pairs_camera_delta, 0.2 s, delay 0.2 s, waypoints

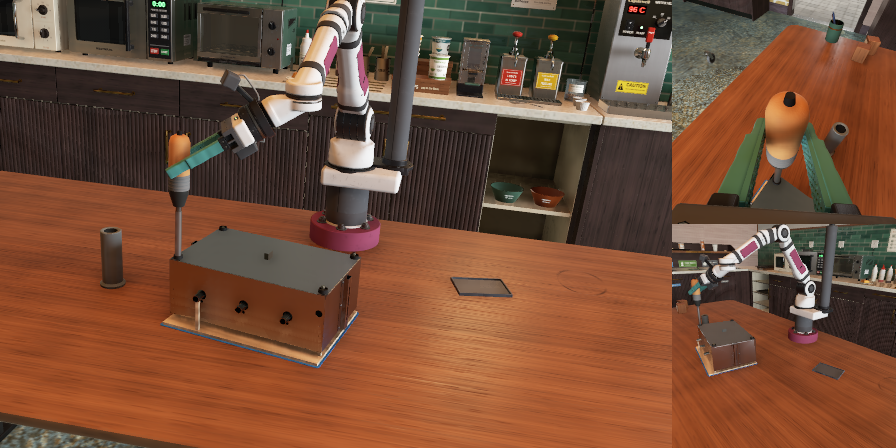R -265 -94 1095, -87 49 1, -19 -36 91, 35. Camera 1355, 8 -93 -35

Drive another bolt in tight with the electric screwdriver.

position x=-1 y=+2 z=+0 rotation rx=-0.3 ry=+0.1 rz=-0.3 grip=-10
